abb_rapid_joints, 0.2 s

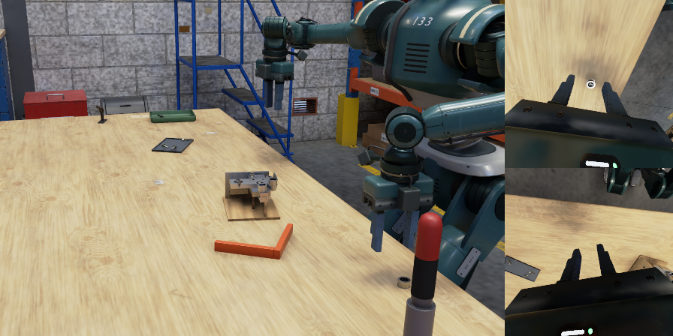R joints 70 73 -65 130 -91 98 -143, 339 -285 943, 0 0 -100, -32 95 0, 30. L joints 70 81 -87 112 -99 76 -60, 372 393 833, 0 -1 -100, -100 4 0, 52. Torso joints 365. Base. Camera 911 1179 1267, -31 -90 -31, -95 33 1
T_ROB_R: MoveAbsJ [69.5,72.7,-65.0,130.1,-91.4,98.0,-142.7], vmax, fine, tool0;
T_ROB_R: g_MoveTo 29.9;
T_ROB_L: MoveAbsJ [69.9,80.9,-86.7,112.0,-99.1,75.5,-59.9], vmax, fine, tool0;
T_ROB_L: g_MoveTo 51.8;
Set_torso [365.2];
Set_base [0.0,0.0,0.0];

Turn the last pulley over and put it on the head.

T_ROB_R: MoveAbsJ [69.5,72.7,-65.0,130.1,-91.4,98.1,-142.7], vmax, fine, tool0;
T_ROB_L: MoveAbsJ [68.0,83.6,-87.4,110.1,-99.1,72.9,-62.3], vmax, fine, tool0;
Set_base [0.0,-0.2,0.0];
